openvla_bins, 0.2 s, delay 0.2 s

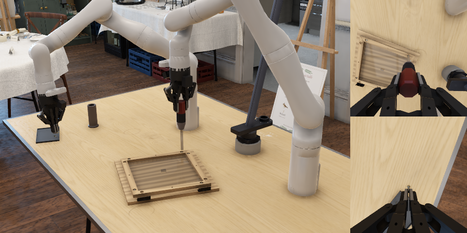R -493 44 1910, 14 96 22, -62 26 -74, 2. L 21 -43 1721, 3 93 36, 81 -24 54, 32. Camera 821, -2 -93 -37

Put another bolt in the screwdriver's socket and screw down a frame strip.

158 133 107 108 140 112 4 110 118 101 128 128 128 67
